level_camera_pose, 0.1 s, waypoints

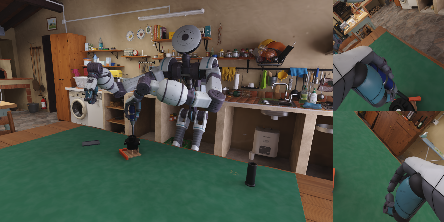R -474 225 1222, -1 100 0, -6 0 -100, 0, tips 24 46 134, 27 71 136, 8 54 93. L -209 308 1208, -2 100 1, 78 2 -63, 26, tips 20 -35 153, 34 -80 154, 9 -83 154. Base. Camera 531, 1 21 98, 100 -2 0
R382556555499600500494500400000t500500500i500500500m500500500 L448577552498600501578502437026t500500500i500500500m500500500 B500500500

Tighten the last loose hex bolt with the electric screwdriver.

R382556555500600499494499400000 L448577552498600501581502441011t503473492i498512496m500515494 B501500500
